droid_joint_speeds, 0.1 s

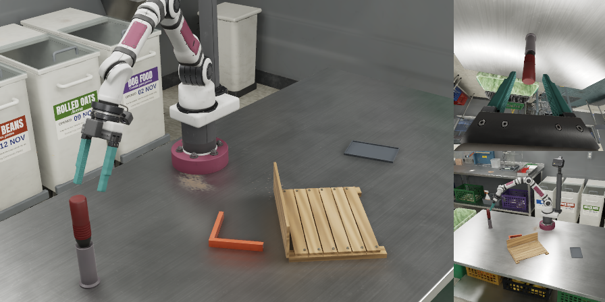R joints 66 32 80 -22 46 8, 209 -535 239, 9 -48 -87, 98 18 0, 58. Camera 1293 -1259 952, -61 65 -45, 74 67 -3

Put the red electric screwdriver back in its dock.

[0.01, -0.05, 0.08, 0.02, -0.09, 0.03, 0.28]
